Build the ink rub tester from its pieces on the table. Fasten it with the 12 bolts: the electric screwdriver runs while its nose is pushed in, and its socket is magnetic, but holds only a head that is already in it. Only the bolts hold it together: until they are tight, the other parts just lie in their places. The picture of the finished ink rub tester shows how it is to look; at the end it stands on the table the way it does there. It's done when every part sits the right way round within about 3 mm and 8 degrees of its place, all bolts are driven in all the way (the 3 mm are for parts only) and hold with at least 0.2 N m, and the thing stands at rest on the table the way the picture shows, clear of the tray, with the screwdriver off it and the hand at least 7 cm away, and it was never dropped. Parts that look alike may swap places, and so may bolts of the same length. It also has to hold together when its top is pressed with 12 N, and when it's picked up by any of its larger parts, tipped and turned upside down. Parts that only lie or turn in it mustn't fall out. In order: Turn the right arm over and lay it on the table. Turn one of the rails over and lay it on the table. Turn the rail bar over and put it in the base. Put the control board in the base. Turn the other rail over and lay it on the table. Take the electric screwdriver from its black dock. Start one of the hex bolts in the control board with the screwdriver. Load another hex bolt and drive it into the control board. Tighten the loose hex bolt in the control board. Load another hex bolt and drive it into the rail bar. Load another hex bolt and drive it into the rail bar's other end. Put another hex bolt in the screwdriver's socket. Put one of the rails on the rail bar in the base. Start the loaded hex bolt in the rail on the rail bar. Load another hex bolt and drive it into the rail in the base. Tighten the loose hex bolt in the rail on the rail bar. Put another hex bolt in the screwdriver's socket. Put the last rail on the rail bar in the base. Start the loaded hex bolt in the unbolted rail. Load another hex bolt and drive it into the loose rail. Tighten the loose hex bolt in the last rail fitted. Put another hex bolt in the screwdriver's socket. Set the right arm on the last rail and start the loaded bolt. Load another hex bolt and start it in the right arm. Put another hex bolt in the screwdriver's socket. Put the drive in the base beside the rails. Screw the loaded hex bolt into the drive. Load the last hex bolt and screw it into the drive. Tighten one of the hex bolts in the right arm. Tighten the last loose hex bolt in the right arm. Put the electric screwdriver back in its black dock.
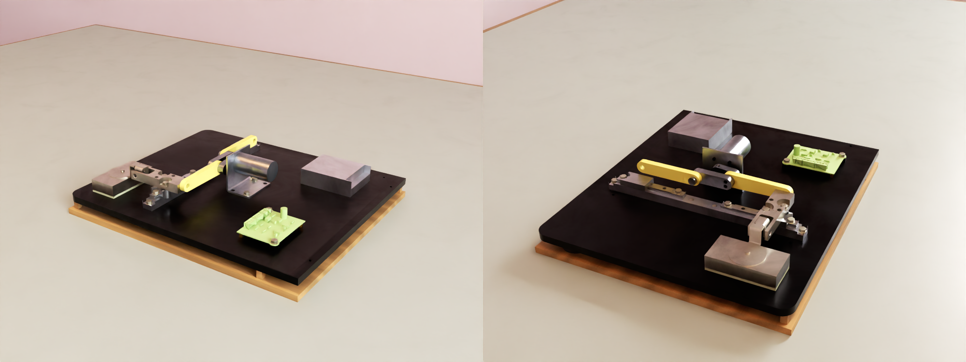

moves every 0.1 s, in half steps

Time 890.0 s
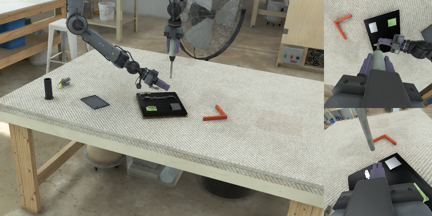C527 R521701701588545488486501401002e400618700 L519647703501600498401501516035e541551767

hold
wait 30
R502498499501498502500
R502494499501492502500
R503490498500482500500
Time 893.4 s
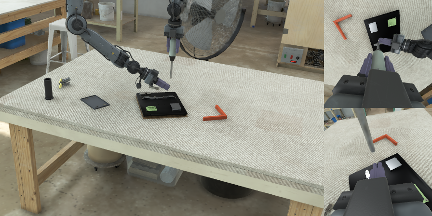C527 R522700702588546492490501401002e400617698 L519647703501600498401501516035e541551767

R503482498499468498500
R504472499499458498500e502474417
R503468498500454500500
R502468499500454500500
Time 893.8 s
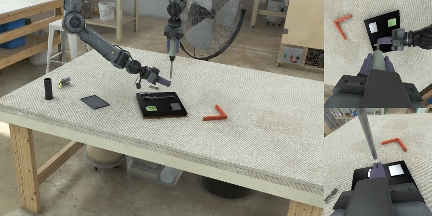C527 R523694702587546518520500402002e400613683 L519647702501600498401501516035e541551767

R499476498501464502500
R499482498501476502500
R500488500502486499500
R503494500
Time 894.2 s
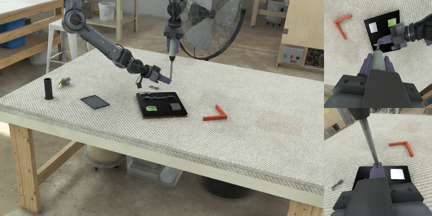C527 R523690702583545533536501407002e403608674 L518647702501600498401501516035e541551767

R501498502500500500500
R501498502
R500498500
hold
hold
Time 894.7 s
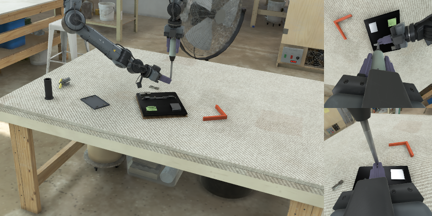C527 R523690702583546532536501407002e403608674 L519647703501600498401502516035e541551767

R502498499500498500500
R502496499500490500500
R502496499500486500500
R503498500500498500500
